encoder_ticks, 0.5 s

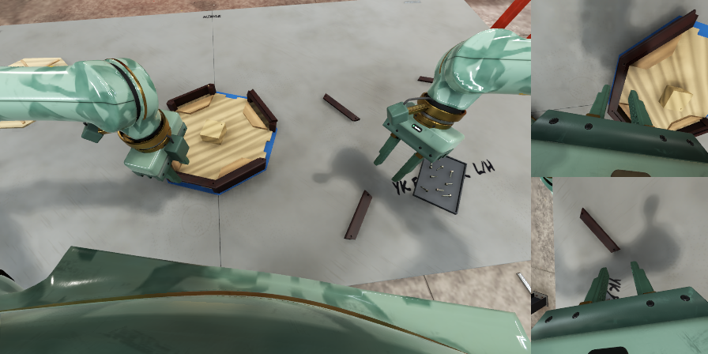R joints 115 48 -122 109 135 -83 129, 424 -221 75, -30 13 -95, 79 60 -17, 40. L joints 87 59 -89 140 107 -106 19, 358 216 79, 4 0 -100, 99 -10 4, 34. Torso joints 236. Base. Camera 171 8 487, 43 6 -90, 14 -99 0
3358,2595,660,3287,3583,1101,3515,40,3038,2721,1033,3636,3267,837,2262,34,236,0,0,2048

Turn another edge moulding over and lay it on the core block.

3247,2611,728,3359,3608,1092,3220,40,3053,2721,1036,3640,3289,829,2267,34,236,0,0,2048
